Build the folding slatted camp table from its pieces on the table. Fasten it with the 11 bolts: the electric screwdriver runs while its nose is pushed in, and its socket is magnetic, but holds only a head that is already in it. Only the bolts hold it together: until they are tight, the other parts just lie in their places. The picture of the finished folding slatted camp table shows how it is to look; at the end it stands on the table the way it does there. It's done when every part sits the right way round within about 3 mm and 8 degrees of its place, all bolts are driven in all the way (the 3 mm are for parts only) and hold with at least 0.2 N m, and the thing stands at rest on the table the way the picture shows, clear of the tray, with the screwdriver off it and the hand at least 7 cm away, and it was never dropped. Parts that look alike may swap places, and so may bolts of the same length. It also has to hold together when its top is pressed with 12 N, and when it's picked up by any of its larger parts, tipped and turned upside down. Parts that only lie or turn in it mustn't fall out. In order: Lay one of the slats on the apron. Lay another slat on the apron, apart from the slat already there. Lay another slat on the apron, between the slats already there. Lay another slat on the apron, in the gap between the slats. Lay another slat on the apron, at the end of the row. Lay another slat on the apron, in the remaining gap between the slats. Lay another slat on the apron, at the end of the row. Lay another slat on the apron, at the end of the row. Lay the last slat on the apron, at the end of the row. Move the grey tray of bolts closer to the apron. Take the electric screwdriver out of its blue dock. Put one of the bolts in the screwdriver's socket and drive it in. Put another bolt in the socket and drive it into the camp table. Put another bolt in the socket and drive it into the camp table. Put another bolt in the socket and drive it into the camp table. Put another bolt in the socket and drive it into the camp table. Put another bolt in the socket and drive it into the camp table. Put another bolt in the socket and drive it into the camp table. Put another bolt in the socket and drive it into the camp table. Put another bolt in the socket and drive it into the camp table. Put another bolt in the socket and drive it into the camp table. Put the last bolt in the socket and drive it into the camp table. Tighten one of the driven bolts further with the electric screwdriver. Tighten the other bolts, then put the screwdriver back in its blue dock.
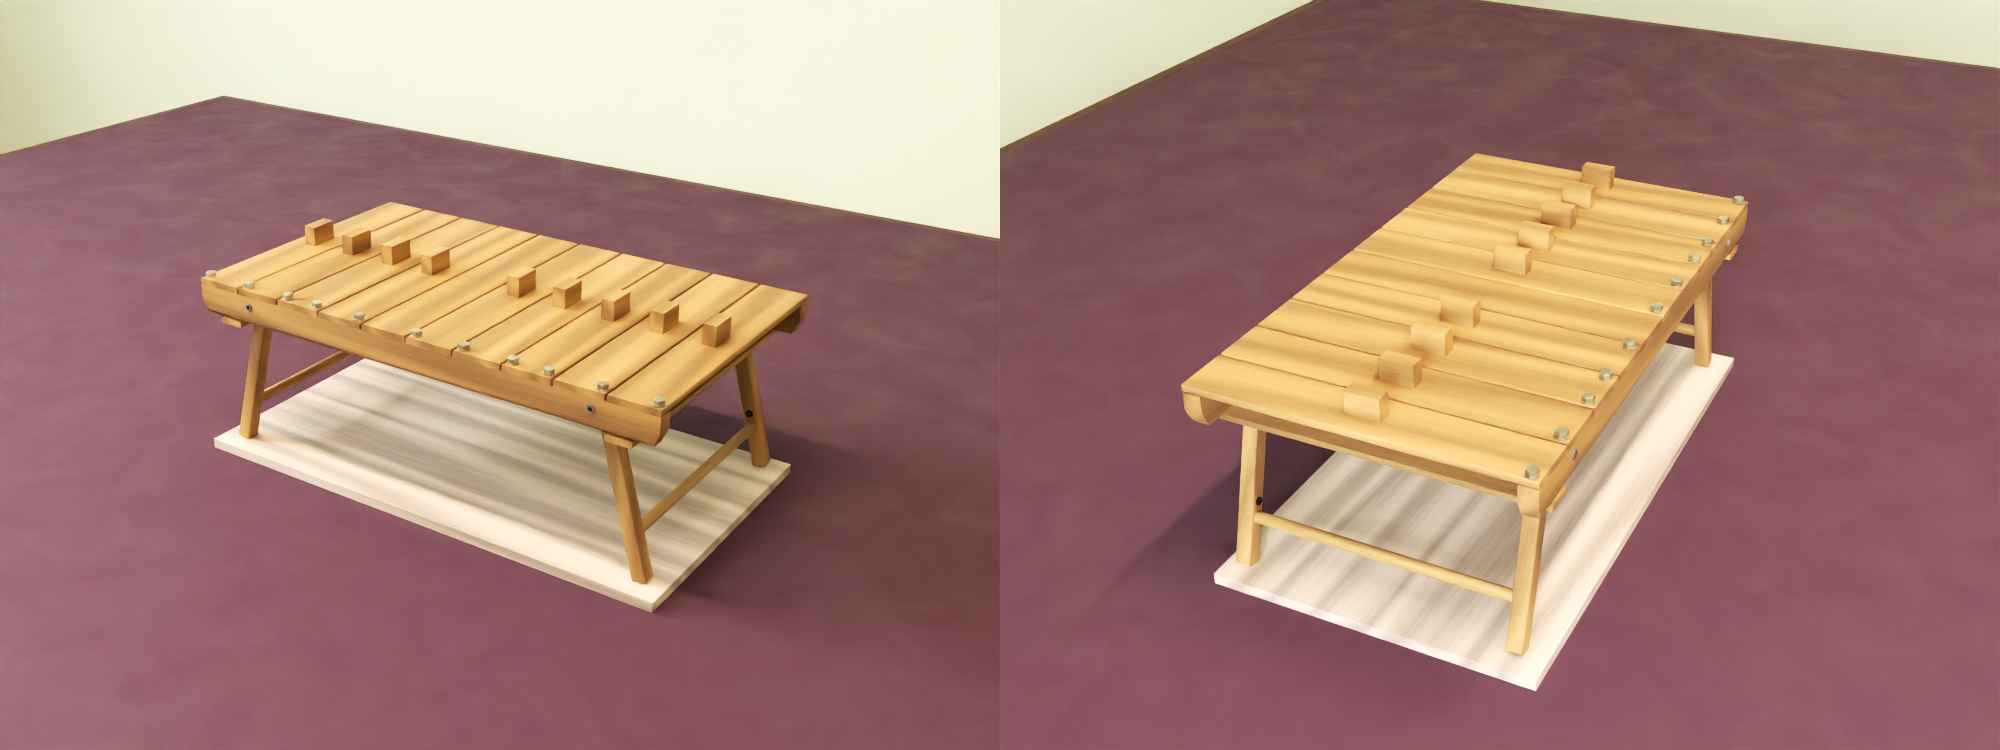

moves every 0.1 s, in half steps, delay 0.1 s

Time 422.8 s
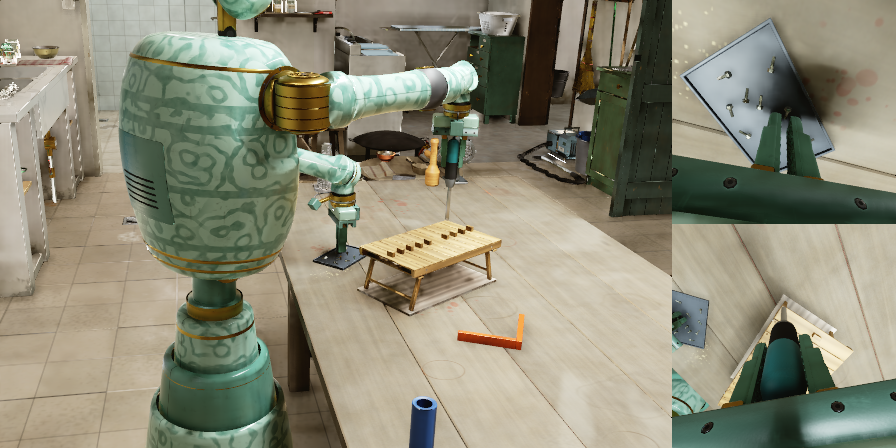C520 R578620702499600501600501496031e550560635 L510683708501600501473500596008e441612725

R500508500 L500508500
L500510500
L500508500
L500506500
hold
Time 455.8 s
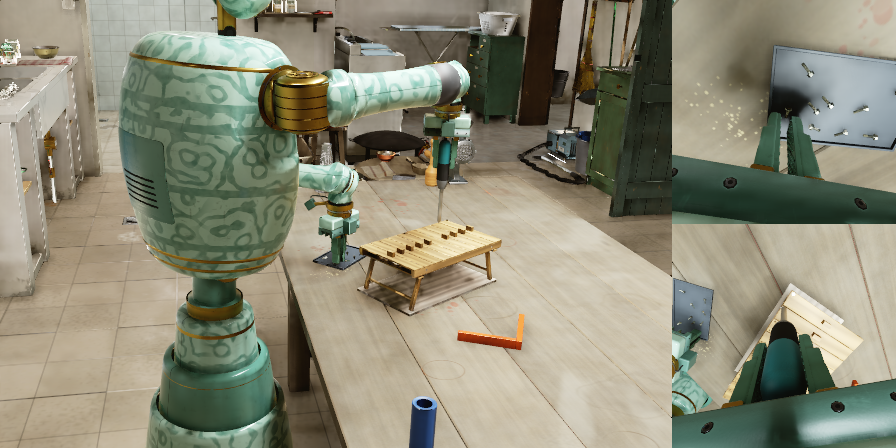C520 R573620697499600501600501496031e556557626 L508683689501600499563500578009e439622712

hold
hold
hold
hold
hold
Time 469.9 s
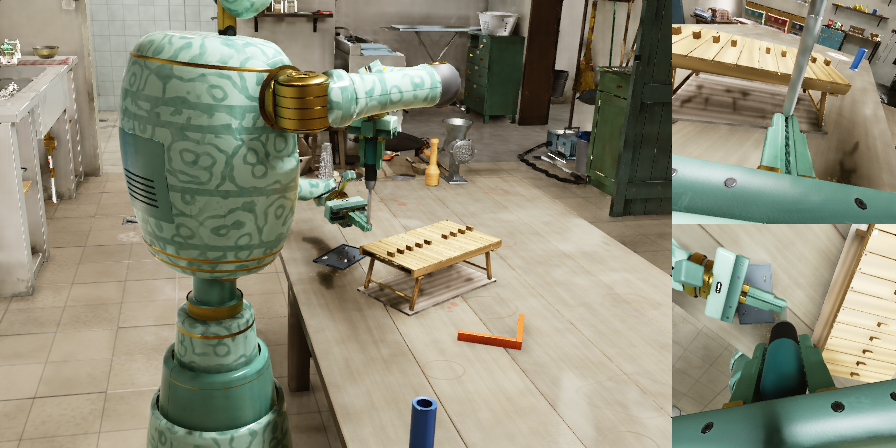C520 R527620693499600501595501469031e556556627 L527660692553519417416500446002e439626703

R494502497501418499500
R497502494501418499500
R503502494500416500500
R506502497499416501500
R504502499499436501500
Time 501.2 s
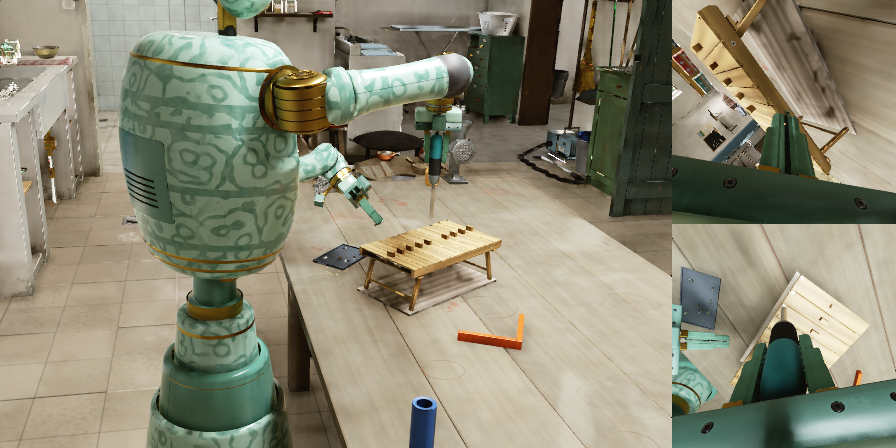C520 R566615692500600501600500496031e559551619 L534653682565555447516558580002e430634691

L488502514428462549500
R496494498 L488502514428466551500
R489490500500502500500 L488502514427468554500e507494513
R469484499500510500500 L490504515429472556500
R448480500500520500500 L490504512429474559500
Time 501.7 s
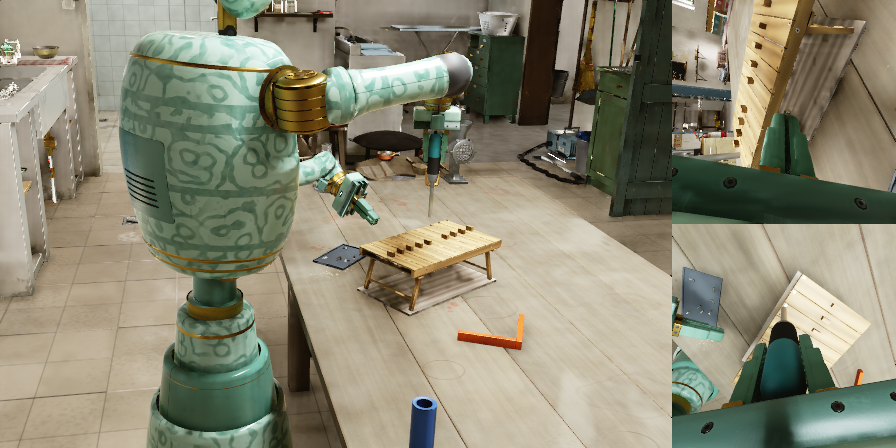C520 R565614692500600501600500494031e559551619 L531653686562542434461590521002e431633693

R424484500500530500500e497484500 L490504512430476560500
R402490501499536501500 L488506511431478561500
R392496502499538501500 L488508514431482564500
R395502505500540500500 L490510512433486566500
R402510504500538500500 L491516511440488562500e521486519
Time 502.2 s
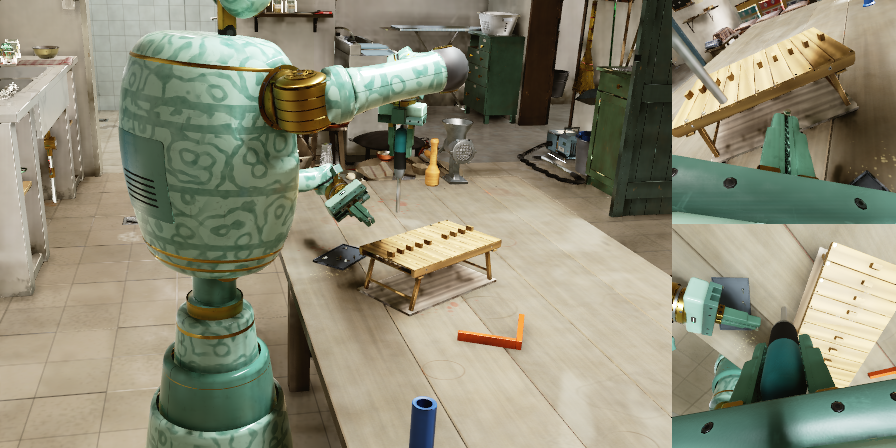C520 R542612692501600501594500465031e558548621 L529655690556528422421546459002e433630700

R414516499500534503500 L490520510450492552500
R438514498501524501500 L493520507468496536500
R462510500500514500500 L496516504482498522500
R482506501 L497510500493498510500
hold
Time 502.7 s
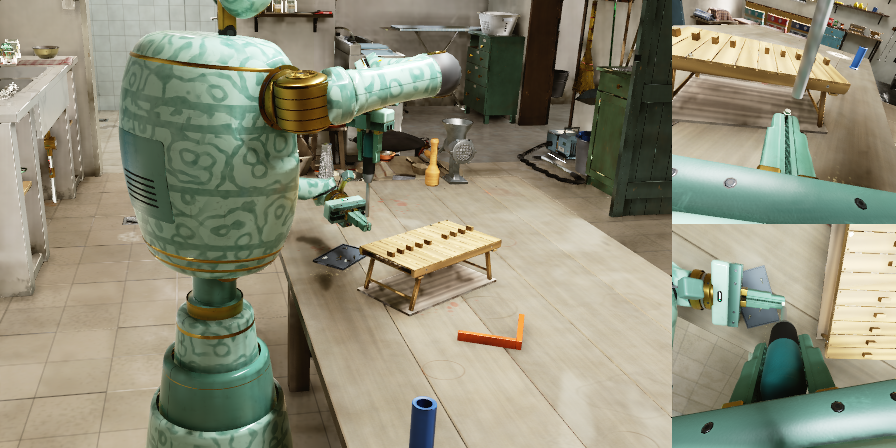C520 R525616692501600501583500444031e555552626 L527660692553519417416500446002e438626704

hold
hold
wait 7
R500498500
R503502500
R503506500
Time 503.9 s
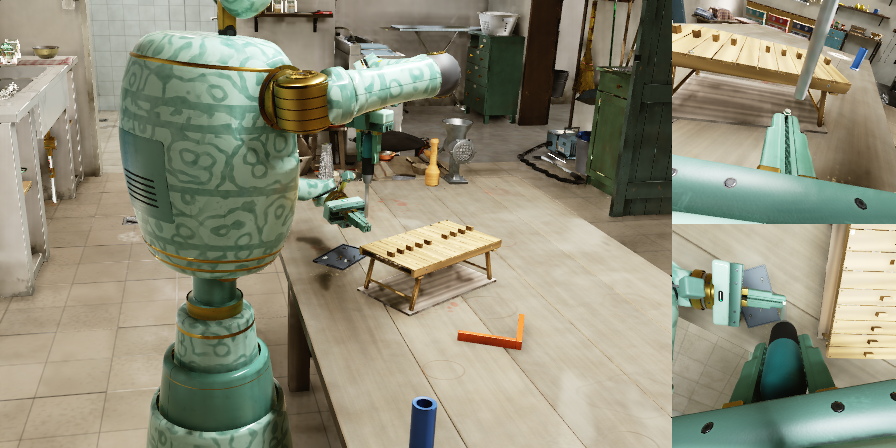C520 R525616692501600501583500444031e555552627 L527660692553519417416500446002e437626704

R506510500
R504512502
R503510500 L500498500
R501506499
R500504497
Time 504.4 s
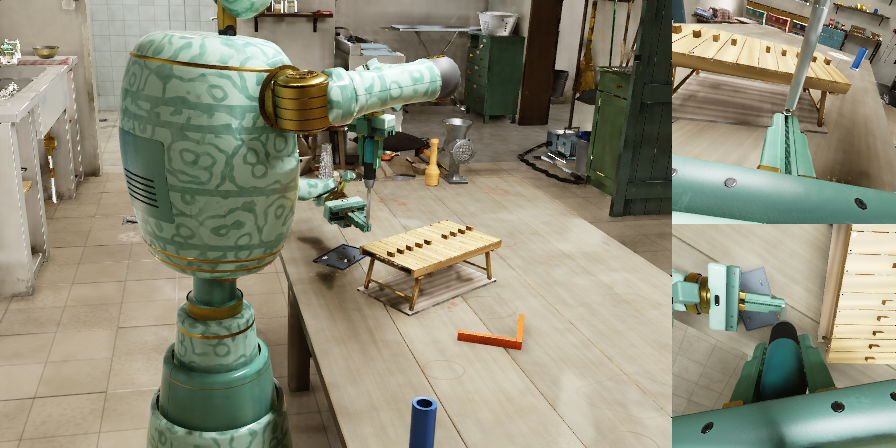C520 R526619692501600501583500444031e555554627 L527660692553519417416500446002e438626704

R499502499500490500500
R500500500500476500500
R500500500500454500500
R497502503501432501500
R496502501501420501500
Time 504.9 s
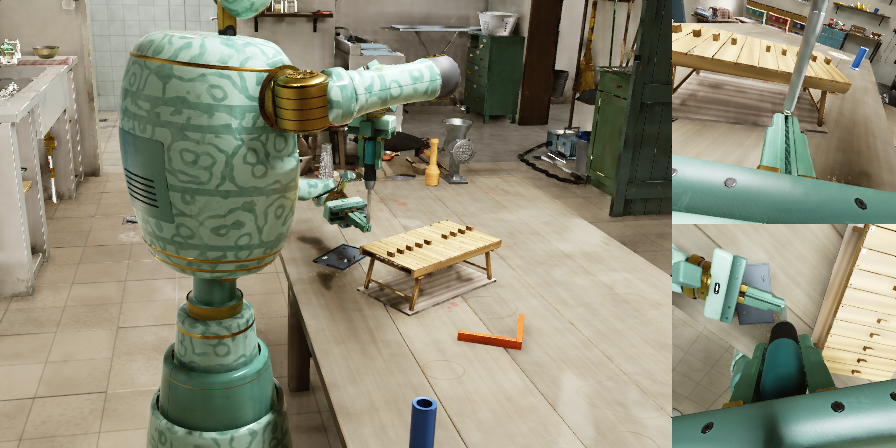C520 R526620692500600501594500467031e555553627 L527661692553519417416500446002e438626704

R496502498500416500500
R497502494500418500500
R499502493500416500500
R502502493499418501500
R504502496497418500500
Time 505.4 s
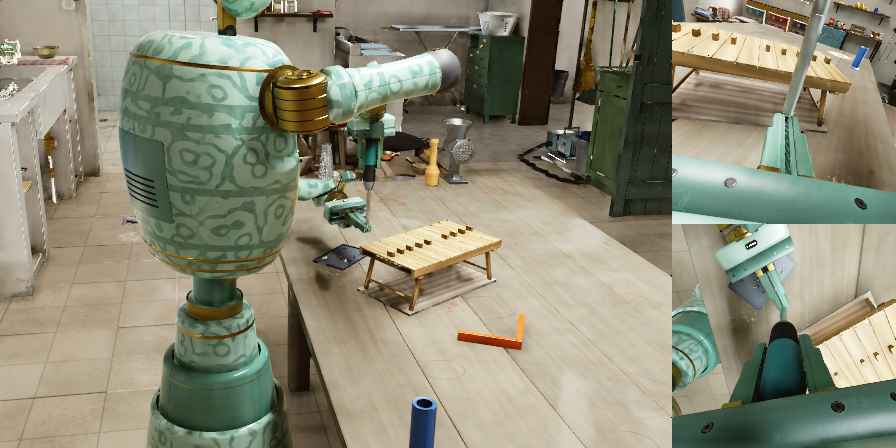C520 R526620692499600502590499543031e555550626 L527661691553519417416500446002e438626704

R504504499497448500500
R500504503497496500500
R497504503496540498500
R494502500499568499500
R496502496500582500500
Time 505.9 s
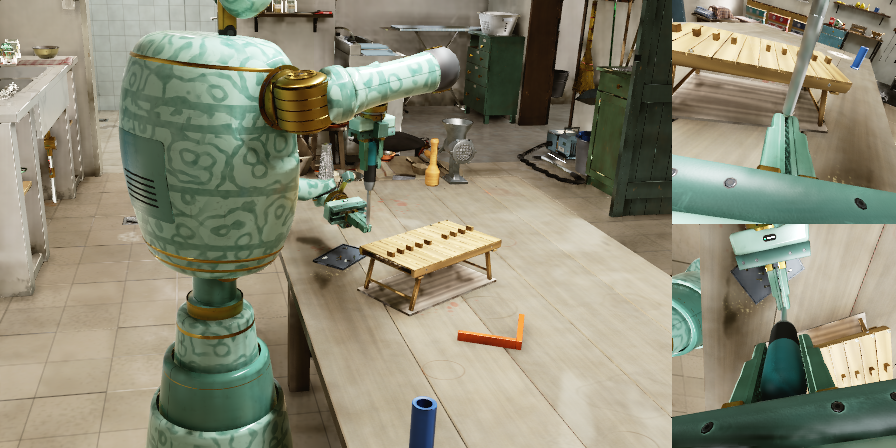C520 R526621693499600501585500553031e555549627 L527661692553519417416500446002e438626704

R499504496499586501500
R502504496499588501500
R500502497497588500500
R500502497497576500500
R499504499497562500500
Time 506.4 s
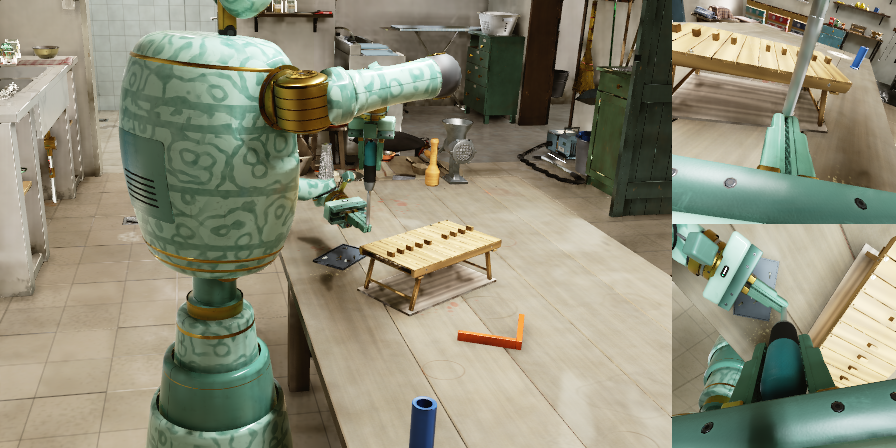C520 R526621693500600502598501479031e556552626 L527661692553519417416500446002e438626704

R499502499497526500500
R499500499499482499500
R499500499499468499500
hold
hold
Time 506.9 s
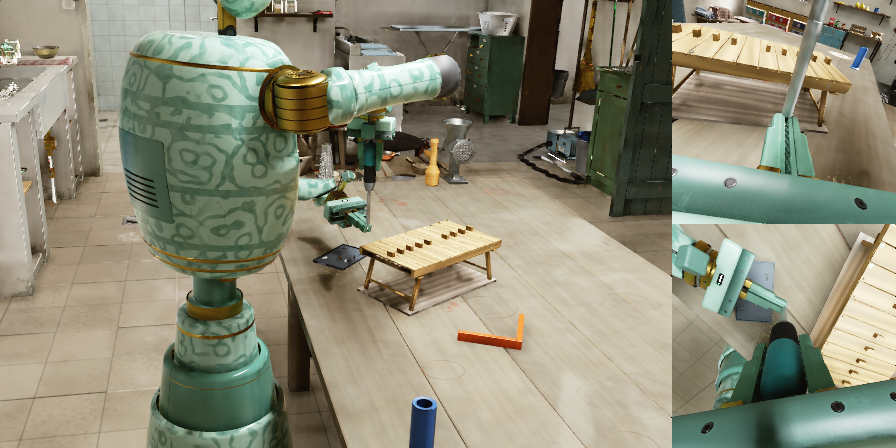C520 R526621693500600502597500476031e555553627 L527660692553519417416500446002e438626704

hold
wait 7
R499498499 L499498499499500499513
hold
hold
hold
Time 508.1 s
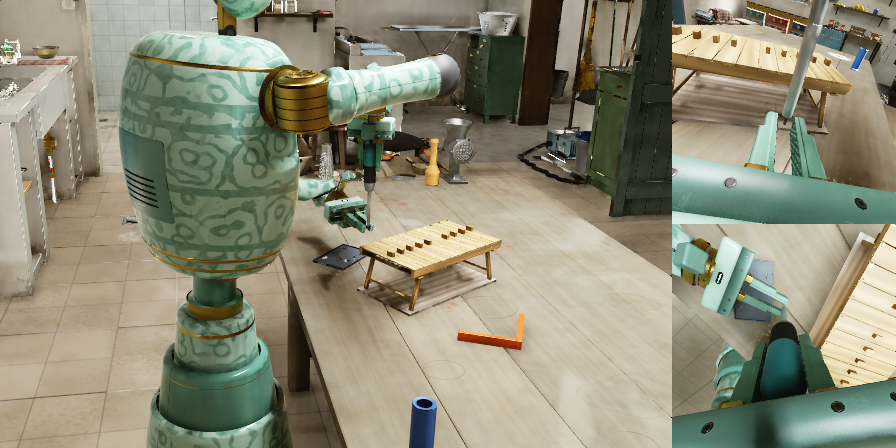C520 R526621692500600501597500475031e555553627 L527660692553518417416500446015e438626704

hold
R499490501
R497482500
R499478499
R499476499
R499484499
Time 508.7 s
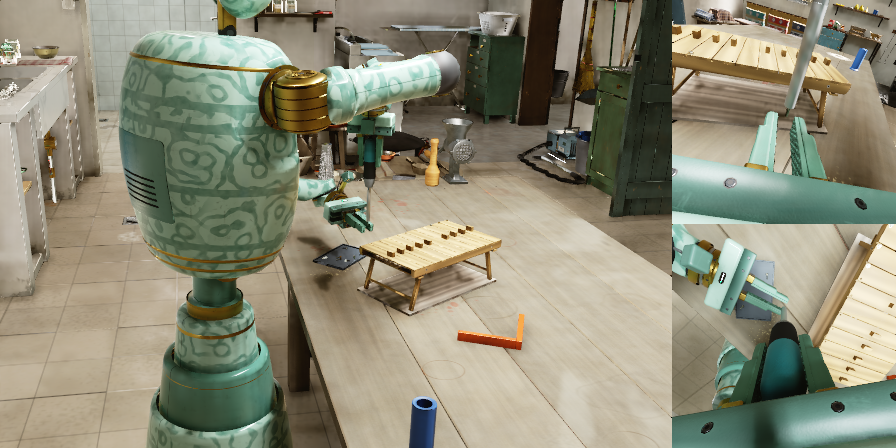C520 R526618693500600501597500475031e555551627 L527660692553518417416500446015e438626704

R499492499
hold
hold
hold
hold
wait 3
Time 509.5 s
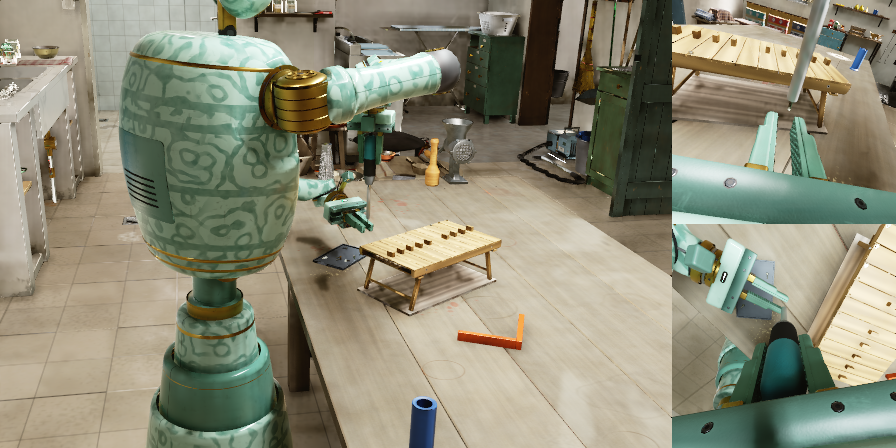C520 R526617692500600501597500475031e555550627 L527660691553518417416500446015e438626704

hold
hold
hold
hold
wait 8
R509492497500498500500 L496498504503500500500
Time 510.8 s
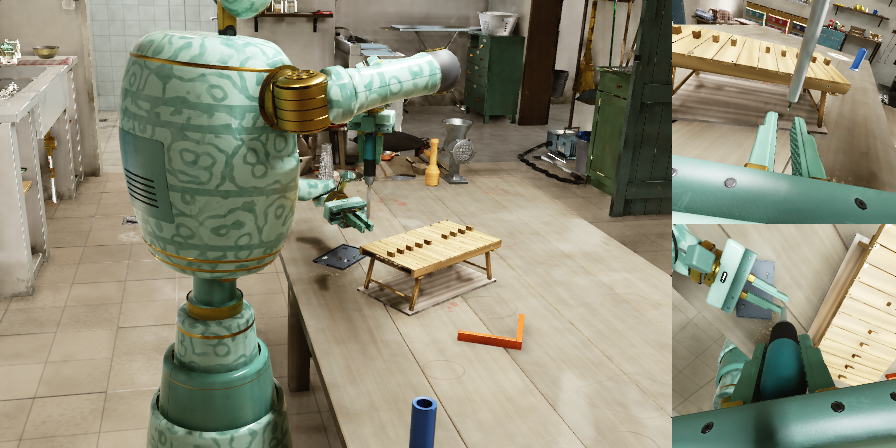C520 R526617692500600501597500475031e555550627 L527660691553518417416500446015e438626704

R520484495500496500500 L491498508507502496500
R544478492501492501500 L488500511518506484500
R568474488500488500500 L490500512529510473505
R591476486500486500500 L491500508545516460500
R601482485500484500500 L490504504557522450500
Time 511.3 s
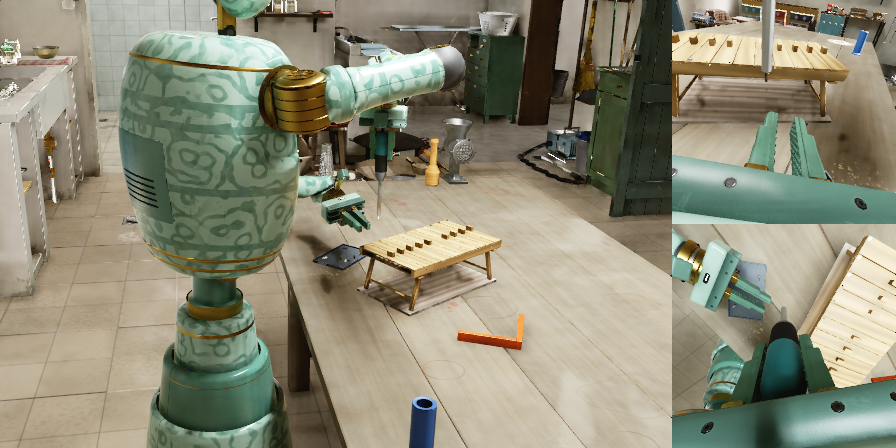C520 R535613691500600501598500481031e557548622 L525660694552524418415516451020e436627705

R600492483500484500500 L490506501563526444500
R591498483501486499500 L493506501564530446500
R570500484500490497500 L493506501564536446500e495506491
R544502489499494499500 L490508501563540447500
R523500495500496500500 L490506501563546447500
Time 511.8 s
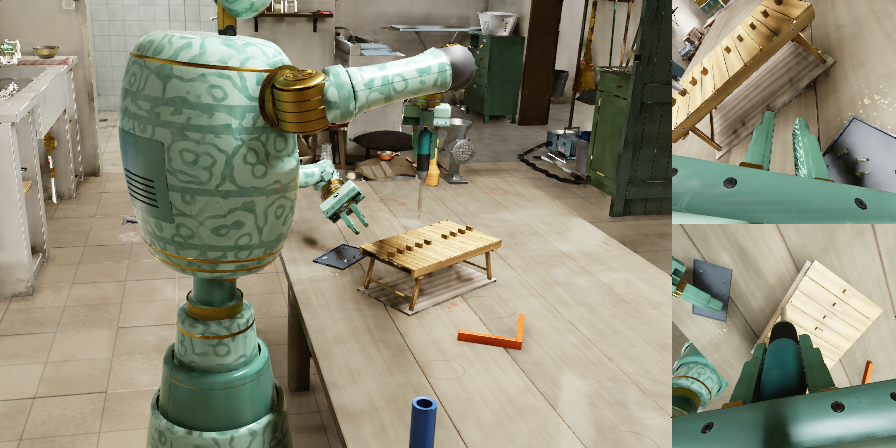C520 R560611688499600501600501494031e560547615 L523662694548546425430571498020e432629704

L490506504561548451504
L490506504558550454500
L490506501557554455500e500502497
L490506501557558458500
L489506502554562461500
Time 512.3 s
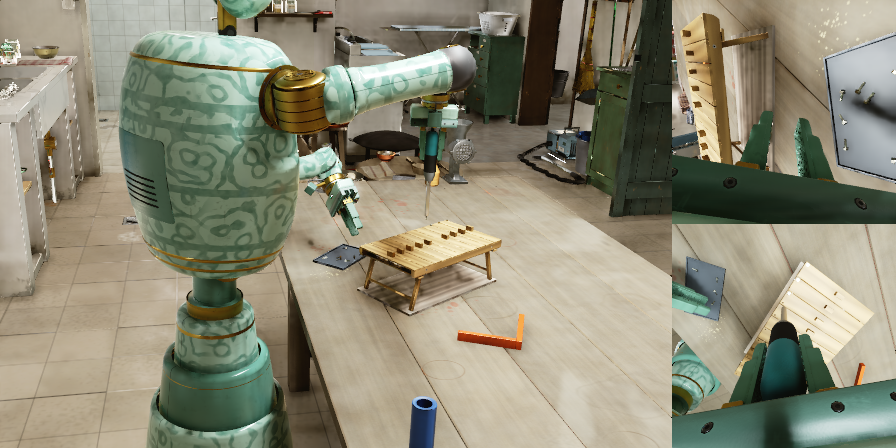C520 R563612687499600501600501496031e561547614 L520664695541566437481574565024e431630703

L489508502554566464500
L490508504552568465500
L490506504551570469500e507496504
L490504501548572472505
L490504501543574476500
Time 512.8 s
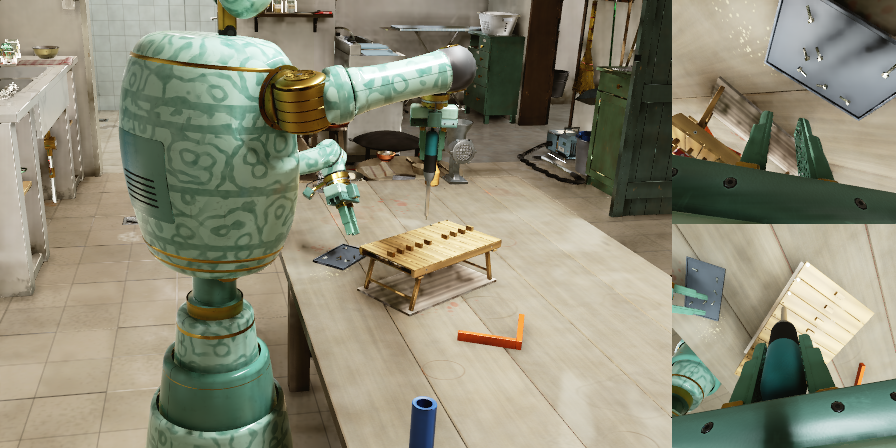C520 R563612687499600501600501496031e561547614 L517667696531582452549530582024e431629705

L487506504543576479500
L489506505542578483500
L489504505540582484500e512490510
L489504505537584490500
L487506504534584493500
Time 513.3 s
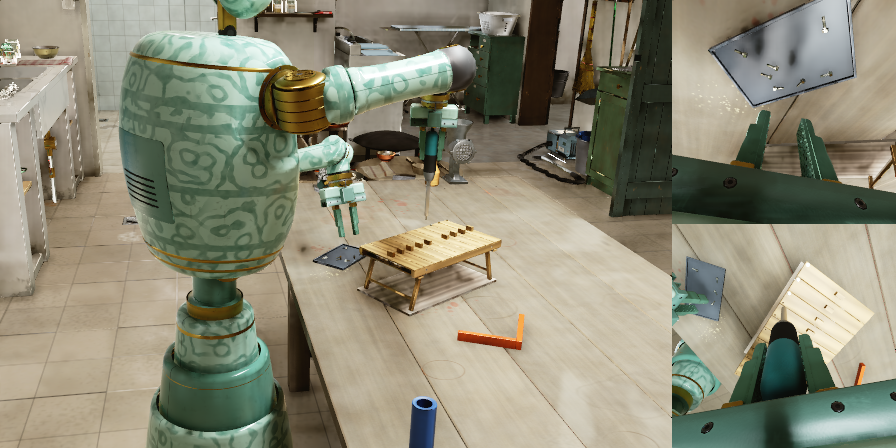C520 R563612687499600501600501496031e561547614 L514668698518594470595491531029e433626708

L489506505533584497500
L489506502530586500500
L490504501527580502500e518490502
L491504503523572504500
L493504501515554505500
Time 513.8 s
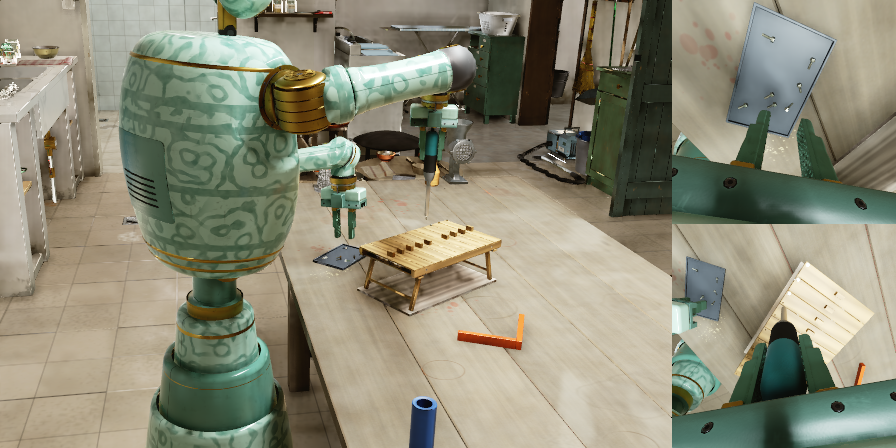C520 R563612687499600501600501496031e561547614 L511670699504599491587492452029e438623711

L496502501510536505500
L497500500506518503500
L497500500
hold
hold
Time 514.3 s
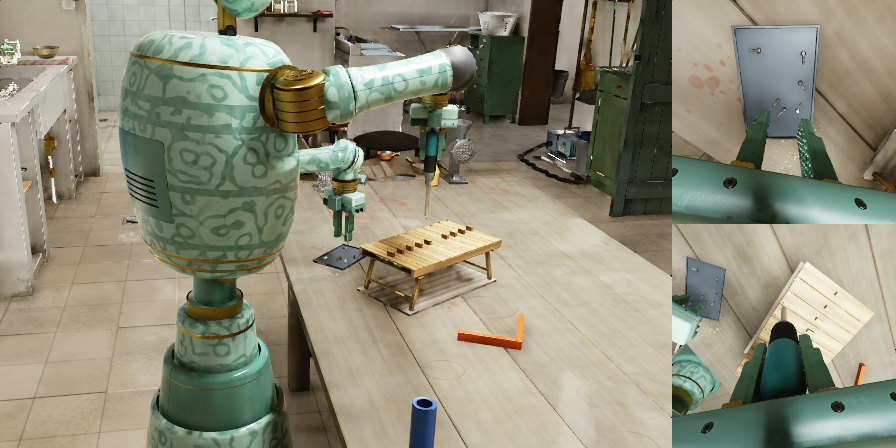C520 R563612687499600501600501496031e561547614 L510671700499600499569500427029e440622712

hold
hold
hold
hold
hold
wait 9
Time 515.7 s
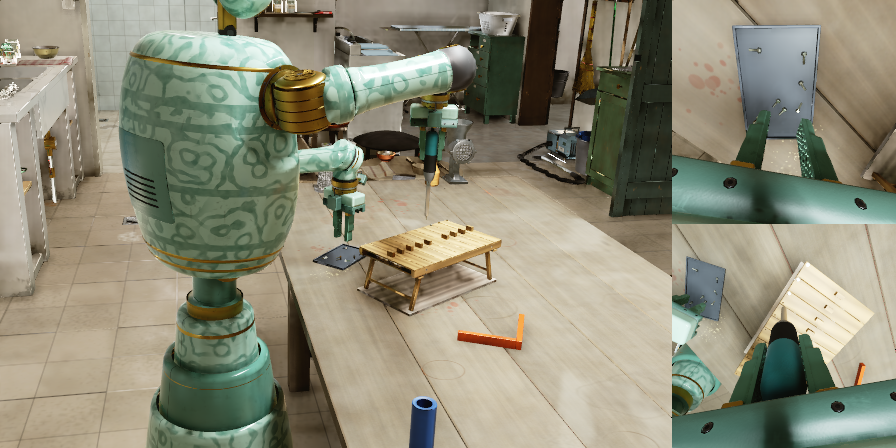C520 R563612687499600501600501496031e561547614 L510671700499600499569500428029e440622712

hold
hold
hold
hold
hold
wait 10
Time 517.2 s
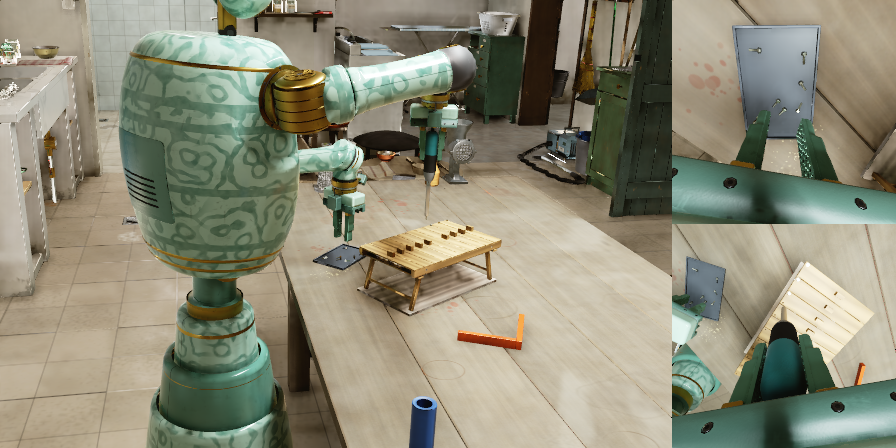C520 R563612687499600501600501496031e561547614 L510671700499600499569500428029e440622712

hold
hold
hold
hold
hold
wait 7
